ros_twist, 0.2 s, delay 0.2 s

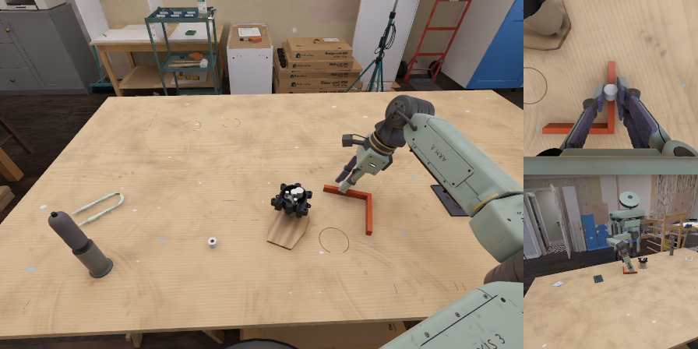R 735 -255 45, 11 31 -94, 95 -32 0, 19. Base. Camera 239 -3 553, 73 -3 -68, -4 -100 0

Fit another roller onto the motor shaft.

twist: {linear: {x: -0.001, y: -0.006, z: -0.005}, angular: {x: 0.87, y: -0.29, z: 0.00}}
gripper: {position: 0.010}
cmd_vel: {linear: {x: 0.000, y: 0.000}, angular: {z: 0.00}}
